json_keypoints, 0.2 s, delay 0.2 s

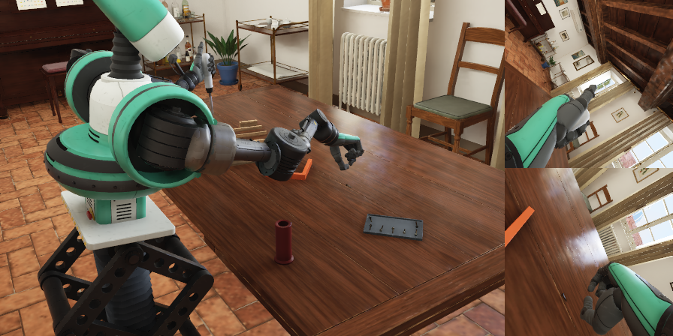R 704 18 66, 23 -32 -92, 92 37 10, 2, tips 17 34 106, 18 59 108, 6 43 74, -10 40 66, -22 39 60. L 570 605 337, 93 -21 29, -21 -98 -6, 0, tips 68 -94 79, 21 -36 79, 5 -30 68, -11 -28 64, -27 -34 70. Base. Camera -230 -1033 706, 44 79 -41, 86 -50 -4
{"right": {"points": [676.9, 56.8, 176.1, 694.3, 14.0, 64.8, 714.5, 22.1, 67.0], "thumb": [17.4, 34.4, 106.2], "index": [18.1, 59.5, 107.9], "middle": [6.5, 43.2, 73.9], "ring": [-9.6, 39.8, 66.4], "little": [-21.5, 39.0, 59.6]}, "left": {"points": [458.2, 630.9, 302.6, 568.1, 595.3, 336.6, 572.2, 614.9, 337.8], "thumb": [68.3, -94.2, 78.7], "index": [21.1, -35.8, 78.8], "middle": [4.9, -29.5, 67.7], "ring": [-10.9, -27.7, 64.3], "little": [-26.9, -33.6, 69.6]}, "base": [0.0, 0.0, 0.000]}

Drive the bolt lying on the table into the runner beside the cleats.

{"right": {"points": [686.9, 34.6, 169.1, 689.7, 17.4, 49.9, 711.5, 21.6, 51.9], "index": [18.0, 59.9, 107.8], "middle": [6.4, 43.3, 74.2], "ring": [-9.6, 39.8, 66.6], "little": [-21.4, 39.0, 59.3]}, "left": {"points": [442.1, 661.7, 287.2, 554.8, 631.4, 317.2, 557.8, 651.0, 319.0], "thumb": [64.4, -95.4, 80.5], "index": [22.0, -36.5, 72.9], "middle": [4.9, -31.8, 61.6], "ring": [-11.6, -29.6, 60.2], "little": [-27.1, -34.8, 66.6]}, "base": [0.0, -0.1, 0.000]}
